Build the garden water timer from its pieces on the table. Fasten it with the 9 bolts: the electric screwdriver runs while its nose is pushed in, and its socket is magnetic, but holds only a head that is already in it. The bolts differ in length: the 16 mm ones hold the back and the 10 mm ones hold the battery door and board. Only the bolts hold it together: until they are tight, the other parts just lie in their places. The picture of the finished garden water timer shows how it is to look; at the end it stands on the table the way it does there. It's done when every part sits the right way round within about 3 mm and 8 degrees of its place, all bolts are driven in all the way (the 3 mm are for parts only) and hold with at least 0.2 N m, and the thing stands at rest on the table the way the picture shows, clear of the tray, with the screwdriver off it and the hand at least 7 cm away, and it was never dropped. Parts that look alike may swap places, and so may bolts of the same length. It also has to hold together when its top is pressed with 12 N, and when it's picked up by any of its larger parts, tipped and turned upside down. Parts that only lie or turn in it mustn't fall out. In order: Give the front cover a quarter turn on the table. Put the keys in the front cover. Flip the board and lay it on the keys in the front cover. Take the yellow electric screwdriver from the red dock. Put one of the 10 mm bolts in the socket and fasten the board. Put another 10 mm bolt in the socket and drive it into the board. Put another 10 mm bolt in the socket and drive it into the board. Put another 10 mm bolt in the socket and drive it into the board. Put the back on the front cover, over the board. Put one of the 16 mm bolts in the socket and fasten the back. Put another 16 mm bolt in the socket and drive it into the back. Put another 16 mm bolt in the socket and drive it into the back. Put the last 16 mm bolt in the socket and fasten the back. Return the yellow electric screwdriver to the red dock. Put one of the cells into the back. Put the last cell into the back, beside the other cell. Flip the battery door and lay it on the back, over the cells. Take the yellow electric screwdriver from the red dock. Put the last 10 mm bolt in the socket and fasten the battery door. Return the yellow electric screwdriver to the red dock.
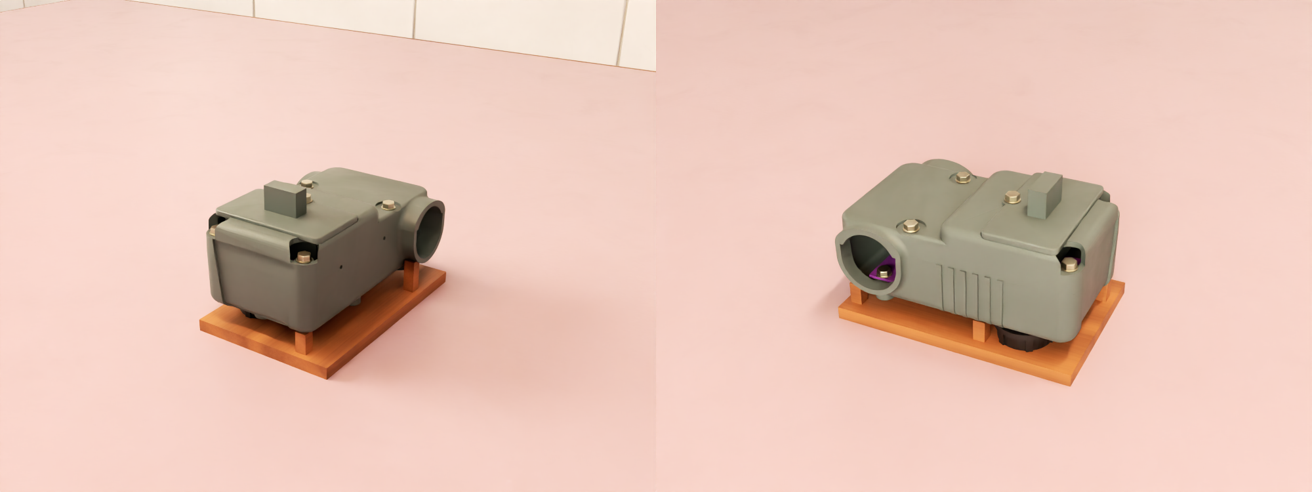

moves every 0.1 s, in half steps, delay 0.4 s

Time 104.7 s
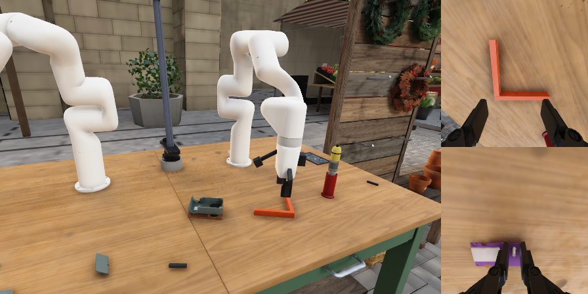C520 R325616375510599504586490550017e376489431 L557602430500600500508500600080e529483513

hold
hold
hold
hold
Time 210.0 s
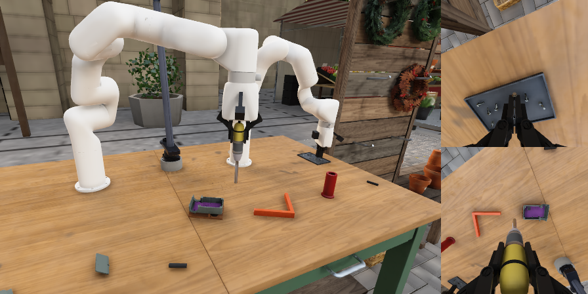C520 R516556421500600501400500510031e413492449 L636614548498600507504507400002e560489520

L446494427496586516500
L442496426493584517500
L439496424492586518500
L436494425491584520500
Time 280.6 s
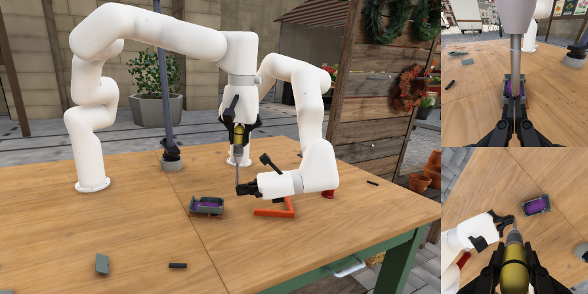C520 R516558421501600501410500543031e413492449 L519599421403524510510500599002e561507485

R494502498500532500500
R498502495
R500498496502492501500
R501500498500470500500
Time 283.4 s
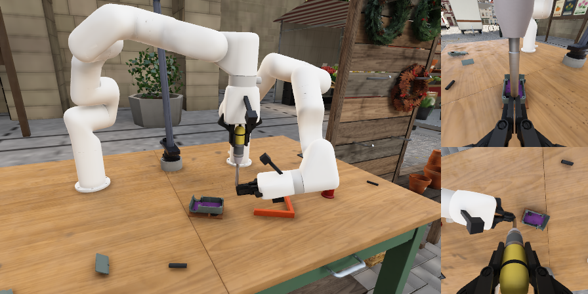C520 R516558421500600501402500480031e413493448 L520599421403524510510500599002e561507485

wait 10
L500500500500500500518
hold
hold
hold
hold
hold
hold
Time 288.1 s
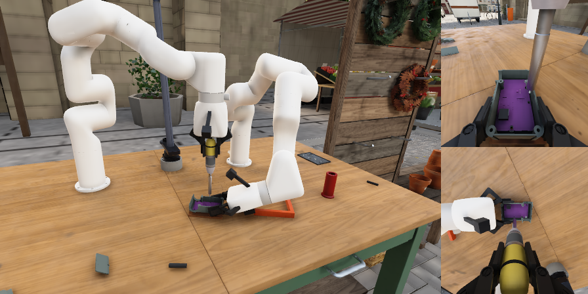C520 R495570428500600501401500510031e396484458 L498615423407535509510500600062e553508480

hold
hold
hold
hold
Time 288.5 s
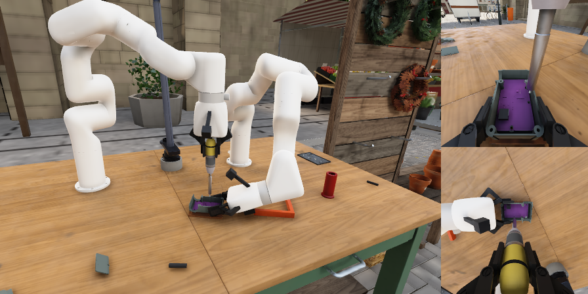C520 R495570429500600501401500510031e396484458 L498615423407535509510500600062e553508480

hold
hold
hold
hold
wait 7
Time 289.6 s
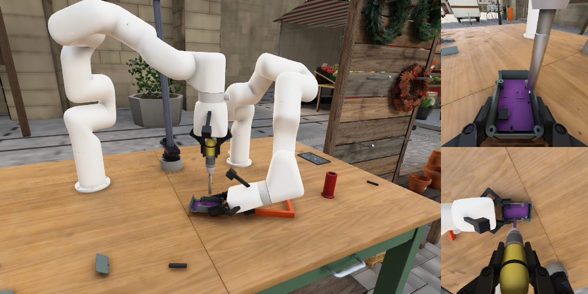C520 R495570429500600501401500510031e396484458 L498615423407535509510500600062e553508480

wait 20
R500500500
R502506501
R502510501
R500512500
R501510498498500499500
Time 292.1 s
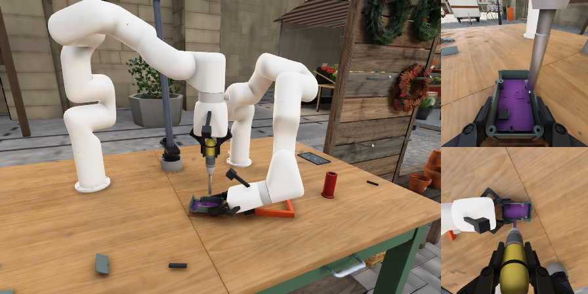C520 R495570429500600501401500510031e396484458 L498615423407535509510500600062e553508480

R501510498
R502510501
R501510503
R500512504
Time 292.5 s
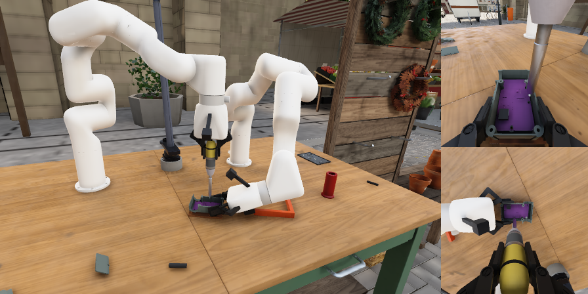C520 R495572429500600501401500510031e396484458 L498615423407535509510500600062e553508480

R500510504
R501508503
R500506500
R501508498
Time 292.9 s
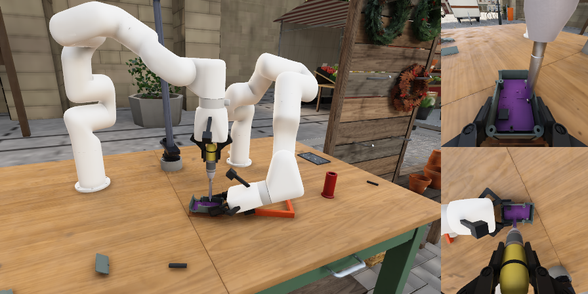C520 R495575428500600501401500510031e397484457 L498615423407535509510500600062e553508480

R501510498
R501508498
R500500500
hold
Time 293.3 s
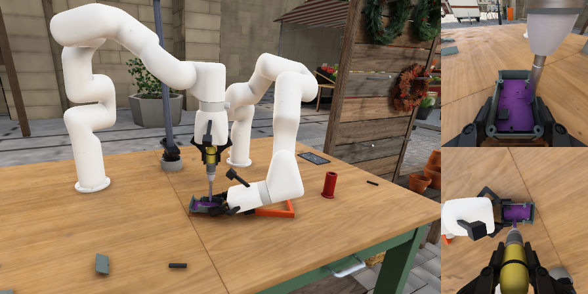C520 R495577429500600501401500510031e397484457 L498615423407535509510500600062e553508480

hold
hold
hold
hold
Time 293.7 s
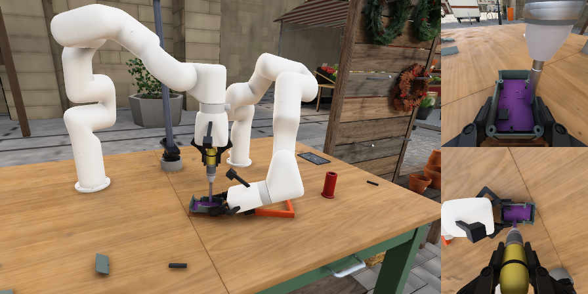C520 R496578429500600501401500510031e398484457 L498615423407535509510500600062e553508480

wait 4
R498502499
R498504499
R500508500
R500510500
hold
hold
R498506499
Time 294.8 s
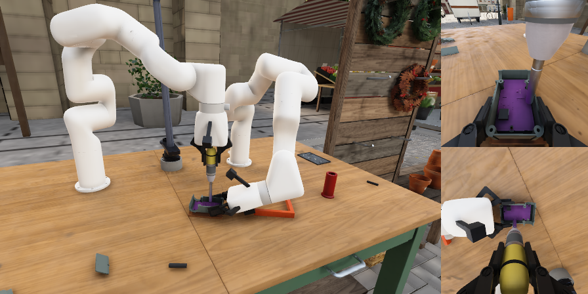C520 R496578429500600501401500510031e398484457 L498615423407535509510500600062e553508480

hold
hold
hold
hold
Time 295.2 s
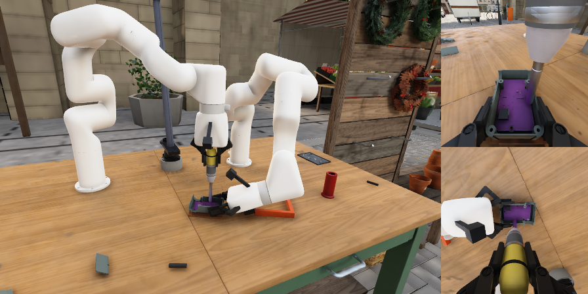C520 R496578429500600501401500510031e398484457 L498615423407535509510500600062e553508480

hold
hold
R498508499
hold
hold
R498508499
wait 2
R498508499
hold
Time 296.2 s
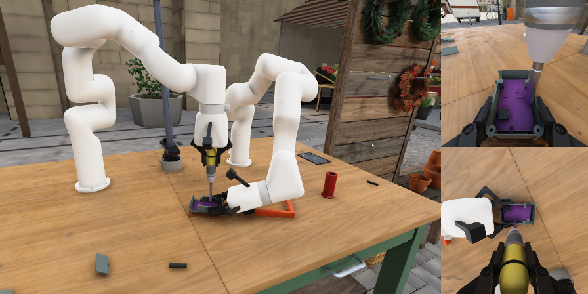C520 R496578429500600501401500510031e398484457 L498615423407535509510500600062e553508480

hold
hold
hold
hold
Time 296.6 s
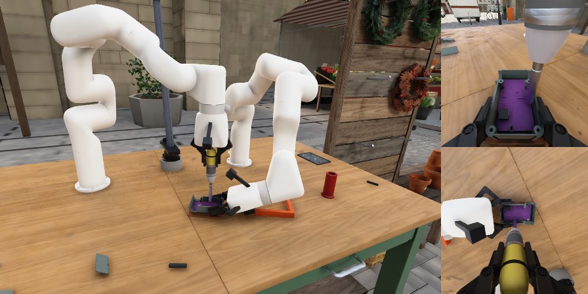C520 R496579429500600501401500510031e398484457 L498615423407535509510500600062e553508480

hold
R499508497
hold
R498508499
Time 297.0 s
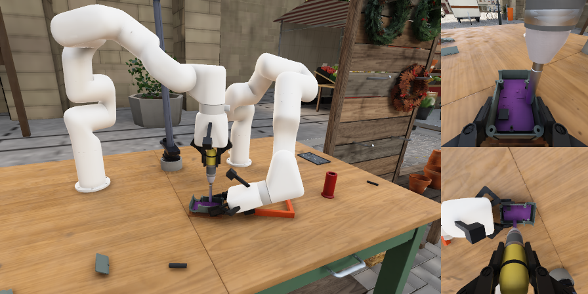C520 R496579429500600501401500510031e398484457 L498615423407535509510500600062e553508480

hold
hold
hold
R499508497
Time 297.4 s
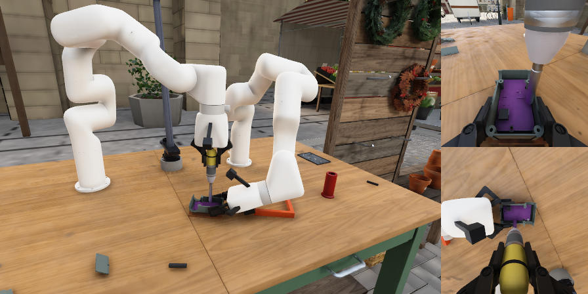C520 R496579429500600501401500510031e398484456 L498615423407535509510500600062e553508480

hold
hold
R498508499
hold
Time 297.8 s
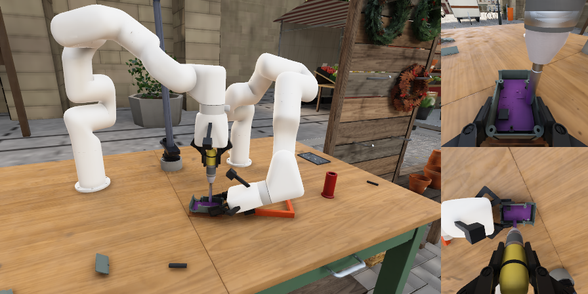C520 R496579429500600501401500510031e398484457 L498615423407535509510500600062e553508480

hold
hold
hold
hold
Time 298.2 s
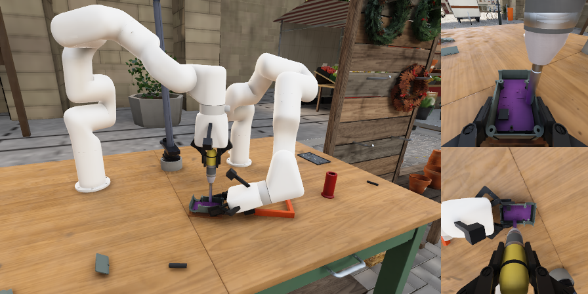C520 R496579429500600501401500510031e398484456 L498615423407535509510500600062e553508480

hold
hold
hold
hold
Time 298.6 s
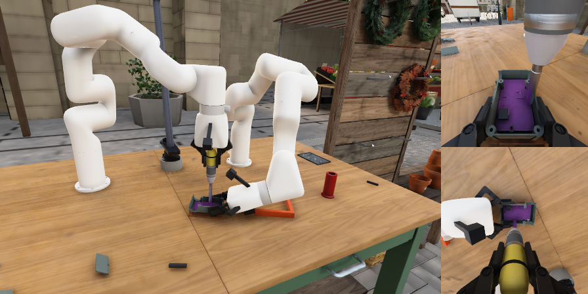C520 R496579429500600501401500510031e398484456 L498615423407535509510500600062e553508480

hold
hold
hold
hold
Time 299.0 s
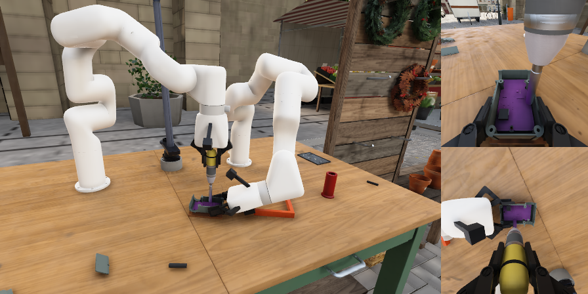C520 R496579429500600501401500510031e398484456 L498615423407535509510500600062e553508480

hold
hold
hold
hold
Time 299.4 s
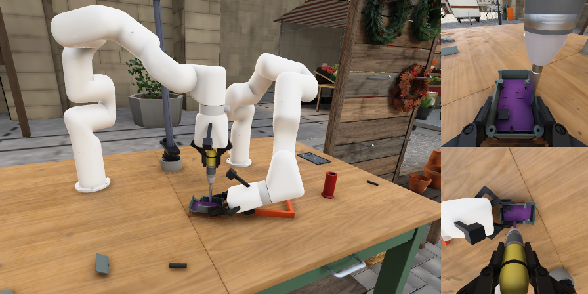C520 R496579429500600501401500510031e398484456 L498615423407535509510500600062e553508480

R498508499
R498510499
R498512499
hold
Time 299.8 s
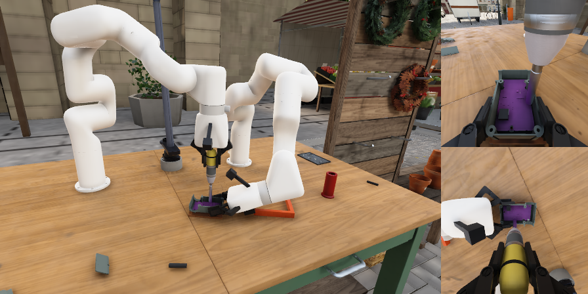C520 R496579429500600501401500510031e398484456 L498615423407535509510500600062e553508480

hold
hold
hold
R498510499
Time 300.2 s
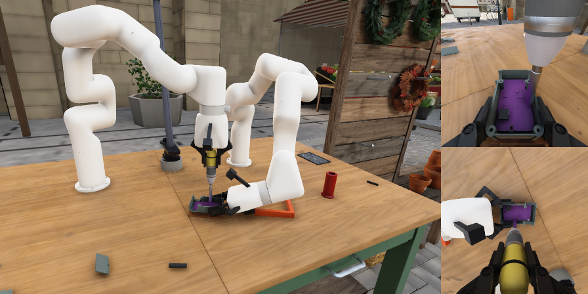C520 R496579429500600501401500510031e398485456 L498615423407535509510500600062e553508480

hold
hold
hold
hold
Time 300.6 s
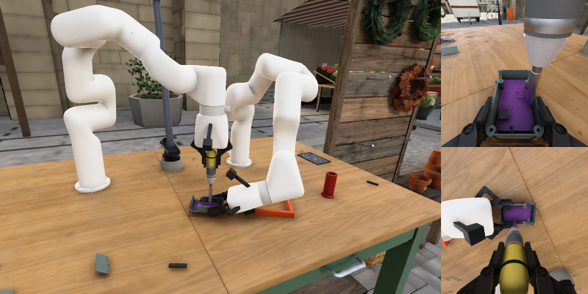C520 R496580429500600501401500510031e398485456 L498615423407535509510500600062e553508480

R497510501
hold
hold
hold
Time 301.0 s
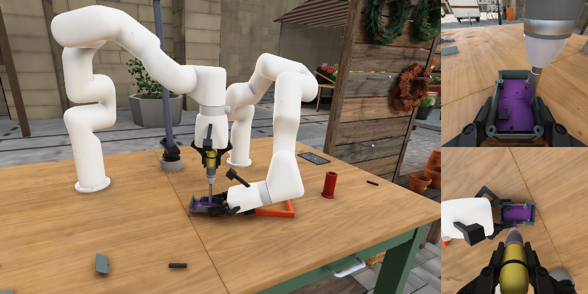C520 R496580429500600501401500510031e398485456 L498615423407535509510500600062e553508480

hold
hold
hold
hold
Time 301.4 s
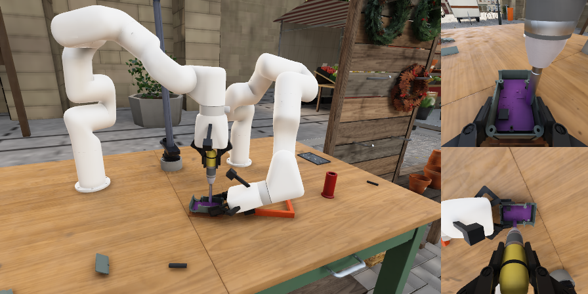C520 R496580429500600501400500510031e398485456 L498615423407535509510500600062e553508480

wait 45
R500506500500498500500
R499500502500492500500
R498492504500492500500
R498486504
R500476500
R501462498 L503500497500500500516
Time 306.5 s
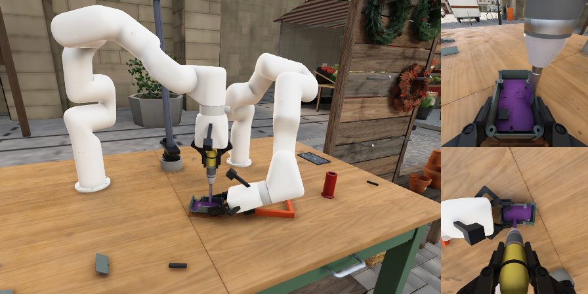C520 R496579429500600501400500509031e398485456 L498615423407535509510500600062e553508480

R499454497 L503500499500500500500
R496446498
R496434498
R494428499
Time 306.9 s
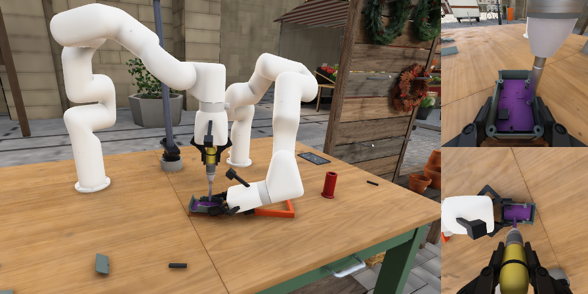C520 R496576429500600501400500506031e397484457 L498615423407534509510500600062e553508480

R494440499
R496456500
R497476501 L507498499
L521492496
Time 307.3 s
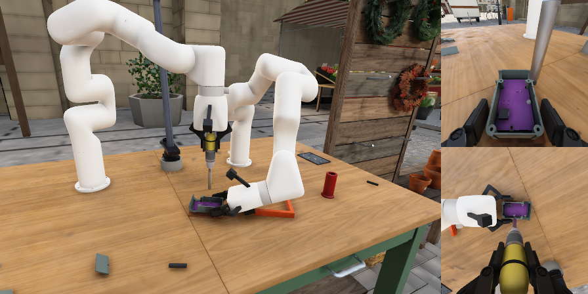C520 R495564429500600501400500506031e394483459 L498615423407535509510500600078e553508480

L542488494
L556484491
R500498500 L566482498501500498500
L574480505500500496495
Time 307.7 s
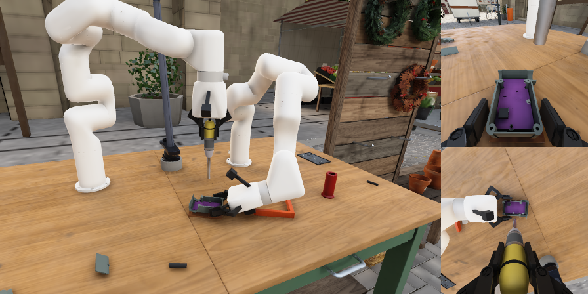C520 R494556429500600501400500506031e392483460 L499615423407534510510500599078e553508480

L563482531498502488500
L547488563499502478492
L546490587501502468500
L545486593501500466497
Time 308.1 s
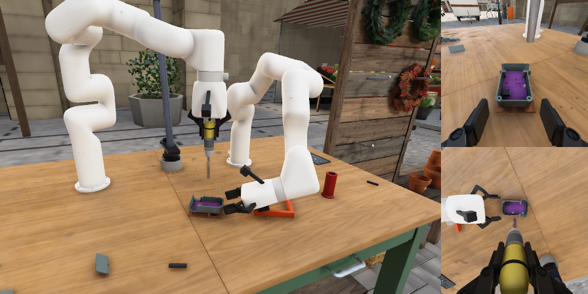C520 R494556429500600501400500506031e392483460 L511611422407536509509500600078e556507483

L544482597500502465500
L547486600501500466496
L548488596501500466500
L554492597501500466496
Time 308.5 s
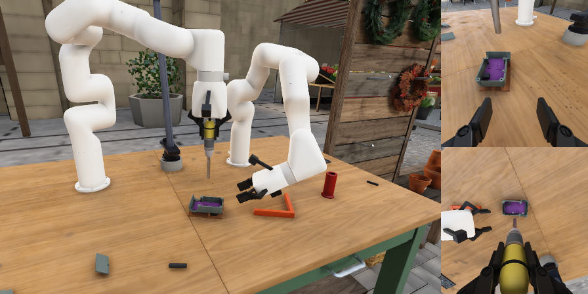C520 R494556429500600501400500506031e392483460 L522608436415552510510498599068e552497493

L558494590503498468500
L559496592503498468497
L556496589503498468500
L557494587504496471496
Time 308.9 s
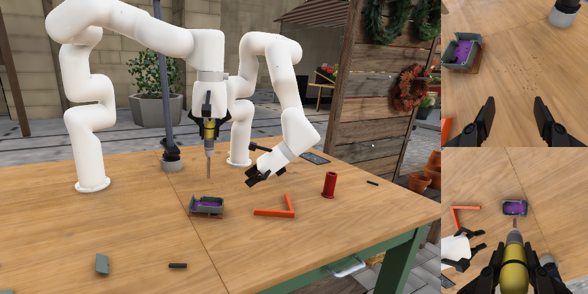C520 R494556429500600501400500506031e392483460 L532606457430571509508496600059e540484512

L560494584504496471500
L565494582504494471496
L569494579503494473500
L574496581503494473496
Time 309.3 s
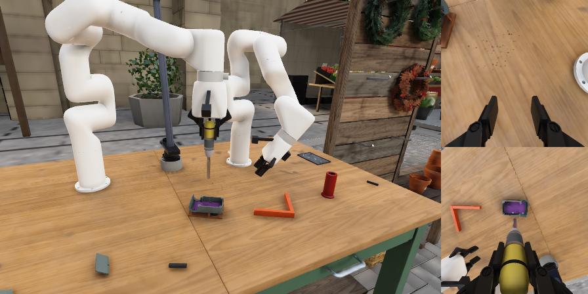C520 R494556429500600501400500506031e392483460 L544605476448585508505493600051e528481531

L573496583504492476500
L573494583504492476497
L574496577503492477500
L576500578502490479496e476504481
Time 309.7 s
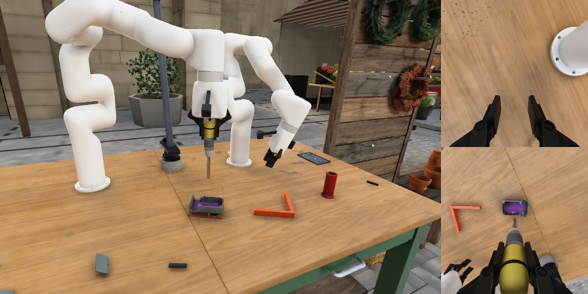C520 R494556429500600501400500506031e392483460 L558603494465593507498492600042e515483545

L579500575502488479500
L580502568504488480496
L584502568504488480500
L582504567501488483497
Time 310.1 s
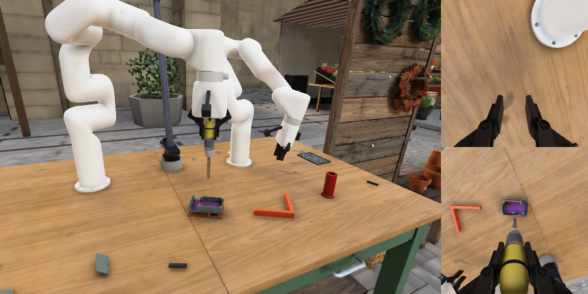C520 R494556429500600501400500506031e392483460 L574603511480598506490492599034e505486548

L583504570501486483500
L585504571502486486496
L588504570502486486500
L584506568499484487496
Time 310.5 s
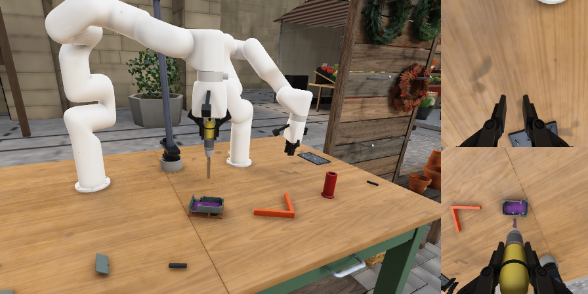C520 R494556429500600501400500506031e392483460 L590603527492600506480493598025e508485543

L587508567499484487500
L589506566500484489500
L590508560499484491497
L582508552499484491496
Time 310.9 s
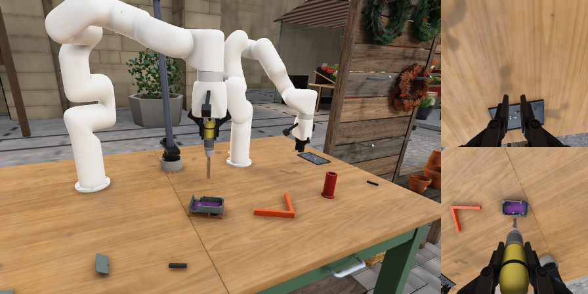C520 R494556429500600501400500506031e392483460 L608604541501600505470495595016e521482539

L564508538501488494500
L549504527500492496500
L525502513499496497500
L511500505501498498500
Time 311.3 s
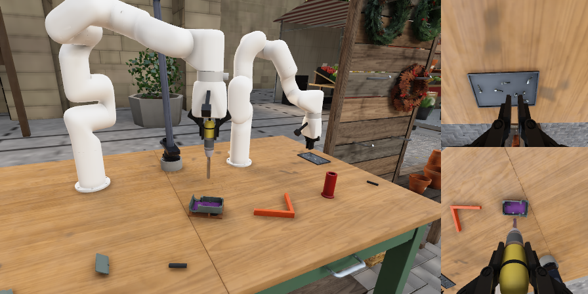C520 R494556429500600501400500506031e392483460 L626606554507600504458499591009e539482536

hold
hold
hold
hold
